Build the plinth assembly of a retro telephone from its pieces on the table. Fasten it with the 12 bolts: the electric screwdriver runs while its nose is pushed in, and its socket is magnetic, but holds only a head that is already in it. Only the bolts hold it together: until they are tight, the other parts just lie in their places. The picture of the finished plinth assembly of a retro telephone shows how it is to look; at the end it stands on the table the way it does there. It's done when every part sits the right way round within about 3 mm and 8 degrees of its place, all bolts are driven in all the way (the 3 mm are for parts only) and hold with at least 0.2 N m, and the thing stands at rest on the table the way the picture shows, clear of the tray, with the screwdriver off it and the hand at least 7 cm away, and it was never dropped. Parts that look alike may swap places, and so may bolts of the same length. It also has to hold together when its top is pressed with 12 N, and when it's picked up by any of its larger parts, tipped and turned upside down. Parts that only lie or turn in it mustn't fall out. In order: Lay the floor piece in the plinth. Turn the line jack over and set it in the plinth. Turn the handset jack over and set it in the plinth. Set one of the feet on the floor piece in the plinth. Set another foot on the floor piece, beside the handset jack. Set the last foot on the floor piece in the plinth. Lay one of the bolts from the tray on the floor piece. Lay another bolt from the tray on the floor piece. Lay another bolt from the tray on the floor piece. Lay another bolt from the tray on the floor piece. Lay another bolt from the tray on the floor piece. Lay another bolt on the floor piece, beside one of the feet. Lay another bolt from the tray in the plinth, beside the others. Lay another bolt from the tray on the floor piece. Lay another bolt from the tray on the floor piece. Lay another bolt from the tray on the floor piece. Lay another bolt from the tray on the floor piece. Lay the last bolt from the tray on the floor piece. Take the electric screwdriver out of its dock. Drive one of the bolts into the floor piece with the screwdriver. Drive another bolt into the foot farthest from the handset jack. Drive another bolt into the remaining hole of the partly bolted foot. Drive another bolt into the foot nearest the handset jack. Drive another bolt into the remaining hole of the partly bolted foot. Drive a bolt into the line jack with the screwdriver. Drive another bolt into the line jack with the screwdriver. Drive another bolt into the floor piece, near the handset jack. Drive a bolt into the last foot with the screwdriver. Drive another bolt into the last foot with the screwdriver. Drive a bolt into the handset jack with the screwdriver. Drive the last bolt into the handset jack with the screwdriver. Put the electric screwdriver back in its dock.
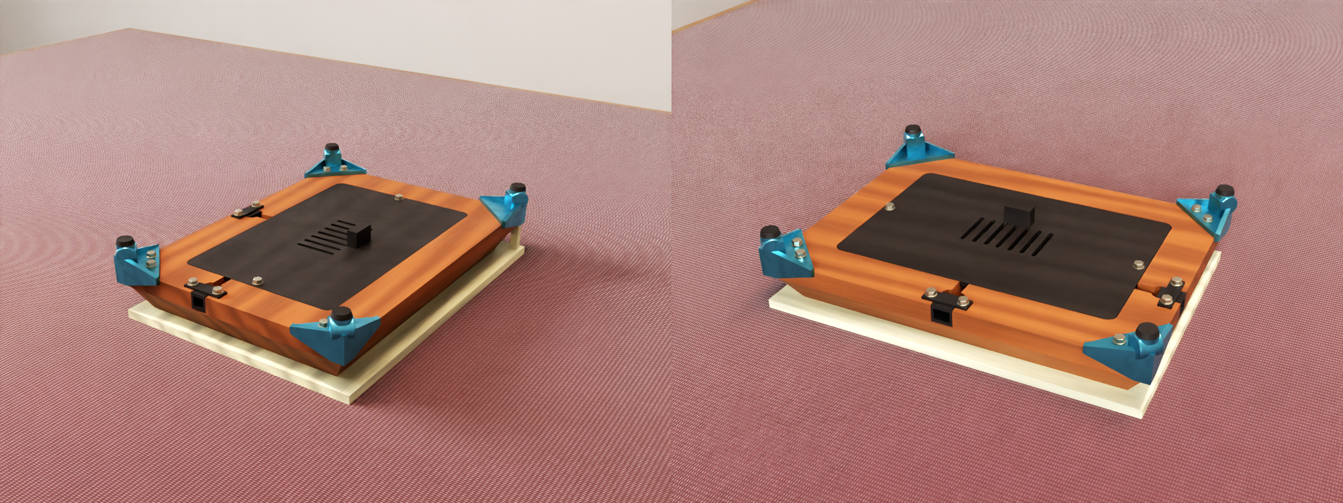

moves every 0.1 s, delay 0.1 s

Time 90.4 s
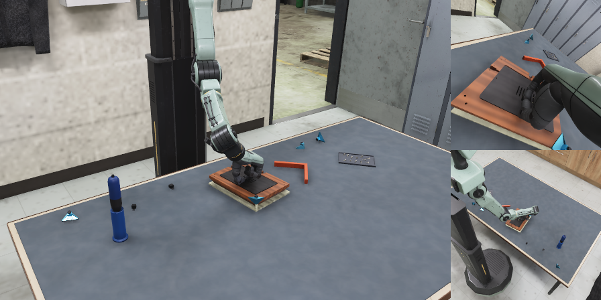C525 R521689595500600508578495563000t522543628i525565630m508554575r487552568e485604646

R502501503501500498500
R501501502502500498500
R500501501502500498500
R500502501502500498500
